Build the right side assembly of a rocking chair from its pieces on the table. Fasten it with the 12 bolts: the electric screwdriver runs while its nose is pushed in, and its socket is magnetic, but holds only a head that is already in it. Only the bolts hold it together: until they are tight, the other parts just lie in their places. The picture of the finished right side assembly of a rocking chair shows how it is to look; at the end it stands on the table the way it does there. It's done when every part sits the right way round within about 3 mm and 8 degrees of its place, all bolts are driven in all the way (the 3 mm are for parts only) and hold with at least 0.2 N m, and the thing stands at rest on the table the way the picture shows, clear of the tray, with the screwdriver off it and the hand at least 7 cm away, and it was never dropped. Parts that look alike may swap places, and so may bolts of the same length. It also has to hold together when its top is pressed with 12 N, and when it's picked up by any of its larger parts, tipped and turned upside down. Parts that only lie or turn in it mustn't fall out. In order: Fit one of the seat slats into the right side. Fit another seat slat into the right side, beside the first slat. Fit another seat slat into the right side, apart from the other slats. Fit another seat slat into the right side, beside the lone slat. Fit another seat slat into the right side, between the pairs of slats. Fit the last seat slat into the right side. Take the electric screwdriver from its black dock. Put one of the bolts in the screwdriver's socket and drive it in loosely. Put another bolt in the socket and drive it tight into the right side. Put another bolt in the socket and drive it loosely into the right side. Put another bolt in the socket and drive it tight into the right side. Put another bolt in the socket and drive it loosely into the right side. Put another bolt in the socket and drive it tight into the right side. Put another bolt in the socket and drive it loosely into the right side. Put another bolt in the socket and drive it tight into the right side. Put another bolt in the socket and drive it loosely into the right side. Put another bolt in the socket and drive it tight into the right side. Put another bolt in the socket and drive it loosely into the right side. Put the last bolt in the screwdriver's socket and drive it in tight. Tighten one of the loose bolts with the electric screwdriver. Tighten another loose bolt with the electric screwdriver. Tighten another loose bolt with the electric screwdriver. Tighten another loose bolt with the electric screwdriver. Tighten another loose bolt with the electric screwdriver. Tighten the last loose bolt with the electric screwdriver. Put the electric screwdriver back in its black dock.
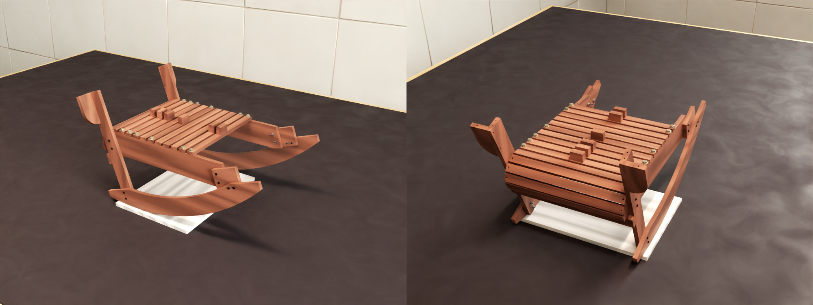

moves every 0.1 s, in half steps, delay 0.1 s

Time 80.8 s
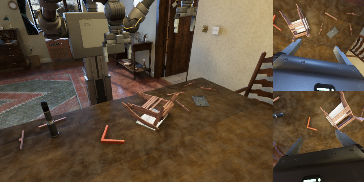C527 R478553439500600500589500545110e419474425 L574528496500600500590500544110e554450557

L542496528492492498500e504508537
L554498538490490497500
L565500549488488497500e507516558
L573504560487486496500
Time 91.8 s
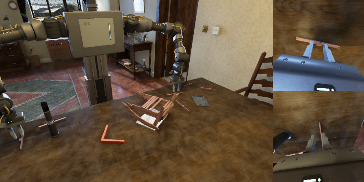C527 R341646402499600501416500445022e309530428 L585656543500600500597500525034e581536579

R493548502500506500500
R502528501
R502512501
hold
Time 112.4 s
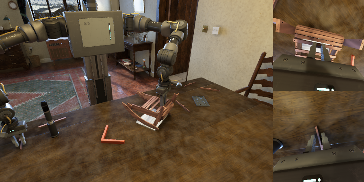C527 R339660402500600500413500451022e314538426 L541628449501600500444501417017e565527494

R500504500 L500508500
R500502500500500500478 L498506501
hold
L500502500
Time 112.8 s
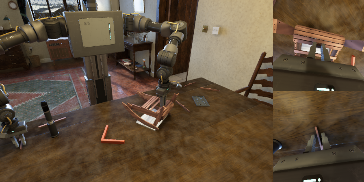C527 R339660402500600500413500451022e314539425 L541630449501600500444500417017e565528494

L500502500
hold
R502500501
L500502500499500502515
L500502500499500502510
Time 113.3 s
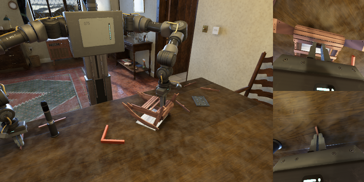C527 R339661402500600500413500451004e314539425 L540630449501600500444500417017e565528494

hold
hold
hold
R500488500
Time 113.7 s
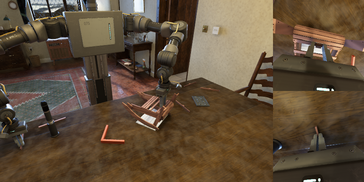C527 R339661402500600500413500451004e314539425 L540630449500600500444500417027e565528494

R500474500
R504456495498496499500 L500488500
R510444488499488498500 L500474500500500500507
R521430479500476494500 L490460499499496504500
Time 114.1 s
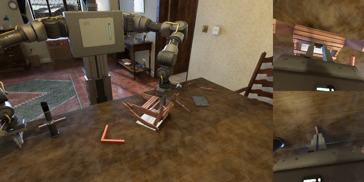C527 R339656401500600499413500450004e312536427 L540629449500600500444500417027e565528494

R531418471501466490500 L475454499499492510500
R537408465499460487500 L455444496500482521500
R542404462499458487500 L435438494503476532500
R543404464497458489500 L424430495506472539500
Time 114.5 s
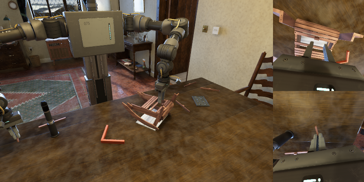C527 R345639396507600499426504432004e308529429 L536620448493600499450496414034e567523496

R550404468495454488500 L423426495505470541500
R560408477494450486500e503466497 L420424496507470541500
R572416487492448485500 L422426497511472541500
R587432501490448485500 L422424497513472541500
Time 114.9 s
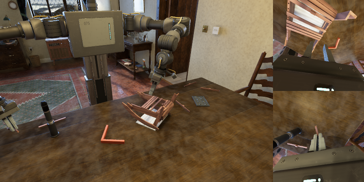C527 R355620389516599499453507412004e307522429 L520605447466594499471488405034e570521501

R600450515490448485500 L420428496515472542500
R608462528490450485500 L421426494515474542500
R606478538490454485500e525492478 L425432493516478540500
R602488543488456484500 L435454496514482531500
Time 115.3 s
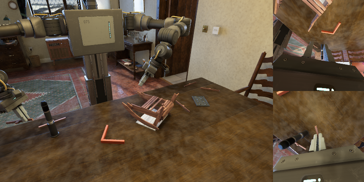C527 R372609391525597499484504401004e310519426 L505591447445583498490492401034e572522503

R599496546485458486500 L443480496509490521500
R599500548485460486500 L454504500505496512500
R601496549485460486500e542504468 L467514499
R602496549485460487500 L482514499
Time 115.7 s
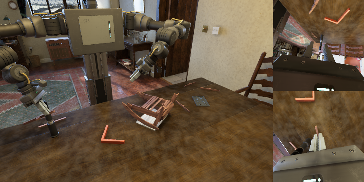C527 R395607401536593500518493402004e317520421 L492584446430571499502500400034e571527502

R602498549483462487500 L494508500
R602500549483462487500e563512462
R601498549481462486500 Le504498501
R600496551481462486500
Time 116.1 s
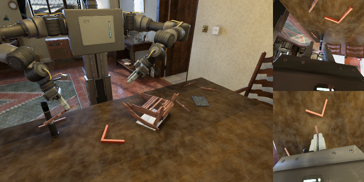C527 R416607411544590500543479412004e328521413 L489586446429571499502500400034e570529501

R602492551481464486500
R599492555479464486500e581514469
R595488560477464485500
R592484563477464485500
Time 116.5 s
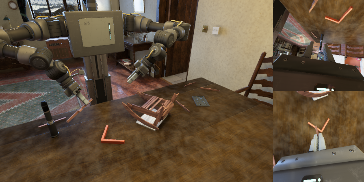C527 R437606421552585501562463431004e344525406 L489586446429571499502500400034e570528501

R589482569477464487500
R586484570477464487500
R584482569475466487500e596512490
R583480567475468487500
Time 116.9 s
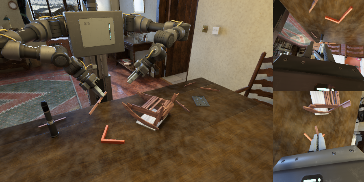C527 R453603433559581501572449453004e363528402 L489586446429571499502500400034e570528501

R582478569473468486500
R579478568475468487500e602508506
R574472569475470487500
R559476556478476490500
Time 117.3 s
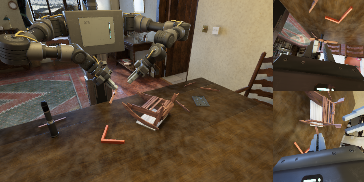C527 R473598449567575502574434484004e384530402 L489586446429571499502500400034e570528501

R543482541484484491500
R523492523
R508496508499496498500
hold
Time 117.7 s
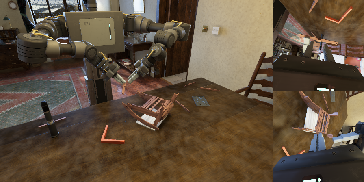C527 R482595458571571501571429501004e398530404 L490586446429570499502500400034e570529501

R499500498500500500500
hold
R499500502
hold
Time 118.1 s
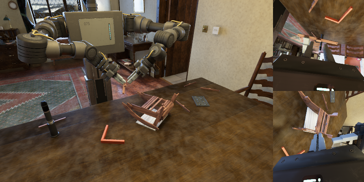C527 R482594458571571502571429502004e398530404 L489586446429571499502500400034e570529501

hold
hold
hold
hold
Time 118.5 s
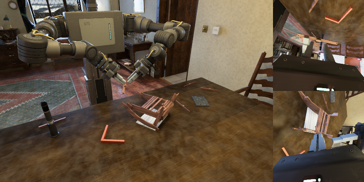C527 R482594458571571502571429502004e398530404 L489586446429571499502500400034e570529501

hold
hold
hold
hold
hold
L500500500
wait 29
L498502499
L490510499
L479522500
L475526501
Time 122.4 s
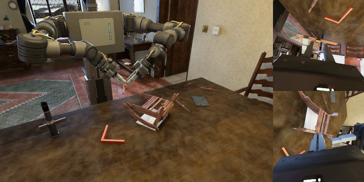C527 R482594458571571502571429502004e398530404 L488587446429571499502500400034e570529501

L477524500
R500500500 L482520499500498500500
L483516501
L489508501
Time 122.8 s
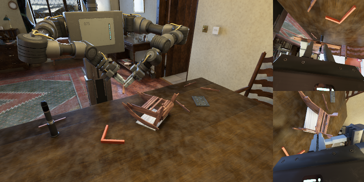C527 R482594458571571502571429502004e398530404 L484592446429570498503500400034e568533499

L496502501500500500466
hold
hold
hold
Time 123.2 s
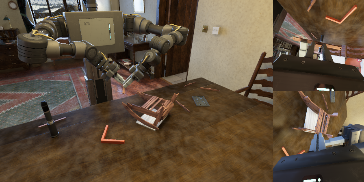C527 R482594458571571502571429502004e398530404 L483593446429570498503500400019e567534498

hold
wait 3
R499500502500500500518
hold
hold
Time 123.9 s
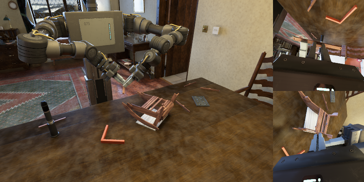C527 R482594458571571502571429502004e398530404 L483593446429570498503500400017e567534498

hold
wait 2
R498498499
R488488499
R476478495 L502500501
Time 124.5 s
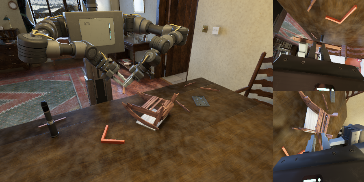C527 R482594458571571502571429502022e398530404 L483593446429570498503500400017e567534498

R472472475507508506500e477444492 L512492503
R470474452517518513500 L524484505499502498500
R465486432526530520500 L548494505494508486500
R456500421530538525500 L571516507487516471500
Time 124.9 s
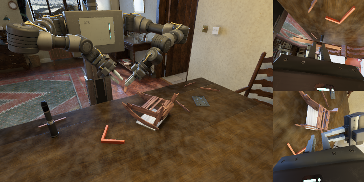C527 R476589451567574501574434491022e393520402 L486591446430571498502499400017e568532500

R438506416530540527500 L585532509484522462500
R420506422526538526500 L590538511483528458500
R407506430523536523500e415468499 L592542511485530456500
R401504439519534520500 L595544510486530454500
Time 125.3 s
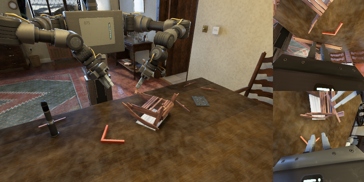C527 R465590437554584501578450461022e380512401 L501597448447585499487490401017e570525501

R399506447517534519500 L597546511488532455500
R399506451517536521500 L597544511492532454500e493474488
R399506451516538523500e430476514 L595548510494532455500
R398504451516540523500 L587550508495532457500
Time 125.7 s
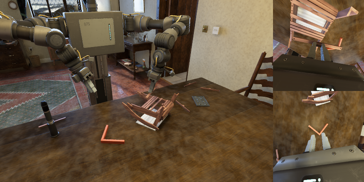C527 R441592424540592501569470433022e362508402 L524607450480598500459491409017e569520499

R398502451512540522500 L565550506497524468500
R393508453512542524500 L544560506500516479500
R395504452510540524500e443486519 L522556502501506490500
R394504449508542523500 L508554500499502496500
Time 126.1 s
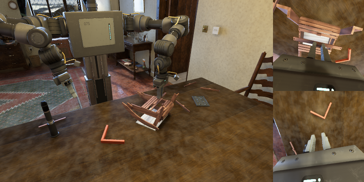C527 R423592415528596500552485416022e347504406 L535617451498600500445499416017e567520496

R396506450506542522500 L502544501
R397508452506542522500 L499530502
R398506457504542522500e462494518 L499514502500500500500
R403502460502538521500
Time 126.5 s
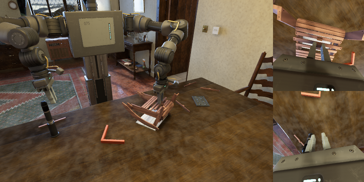C527 R398594404511599501522498403022e336504410 L536626451500600500444500417017e566526495

R423500470500530516500
R448502479499520512500
R474502491500510508500 L500500500
R493500496
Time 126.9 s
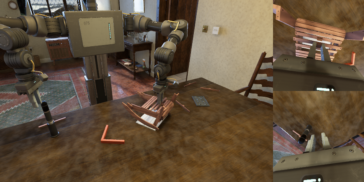C527 R384594399501600500503500400022e330503414 L536626451500600500444500417017e566526495

hold
R500500500498500499500
hold
hold
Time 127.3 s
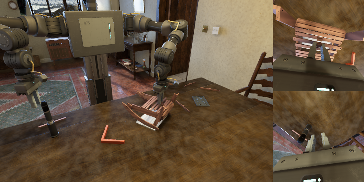C527 R384594399500600500503500400022e330503413 L537626451500600500444500417017e566526495

hold
hold
hold
L500500500
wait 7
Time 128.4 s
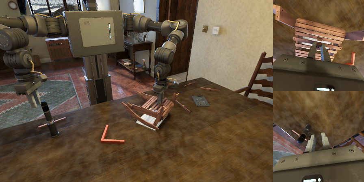C527 R384594399500600500503500400022e329503414 L536626451500600500444500417017e566526495

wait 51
L500504500
L500508500500498500500
L500510500
L500510500
L500510500
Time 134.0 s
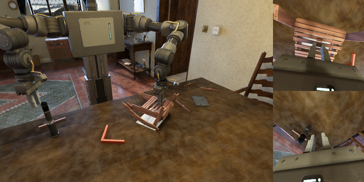C527 R384594399500600500503500400022e329503414 L536627451500600500445500417017e566527495

L502508501
L502506501
L499504502
L499502502
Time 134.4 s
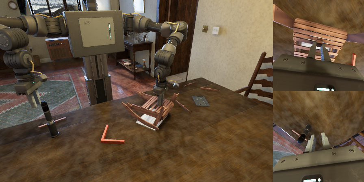C527 R384594399500600500503500400022e329503414 L537629451500600500445500417017e565529495

L500500500500500500515
L500500500500500500510
hold
hold
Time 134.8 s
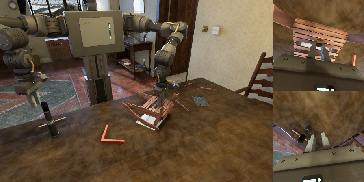C527 R384594399500600500503500400022e329503414 L537630451500600500445500417022e565529495

hold
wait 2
L500488500
L502472501
L509458511500498500500
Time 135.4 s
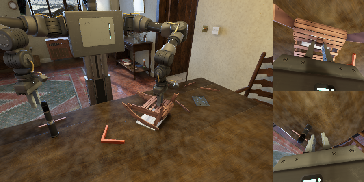C527 R384594399500600500503500400022e329503414 L537628451500600500445500417027e565528495

L519454528500494500500
L534448549500490500500
L544442564500488500495
L550440572500486500500
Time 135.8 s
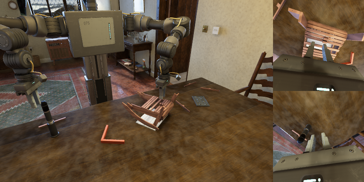C527 R384594399500600500503500400022e329503414 L541618458500600500449500414027e571522501

L552440575500486500500
L554438575502486501500
L554436575502486501500e530444592
L552438573502486501500
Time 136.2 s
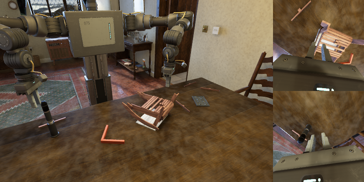C527 R384594399500600500503500400022e329503414 L552605473500600500458500409022e580515519

R500498500 L548440567502488501500e517456588
Re502492499 L538450556502490501500e511466574
L526466541500492500500e505468549
L514482523
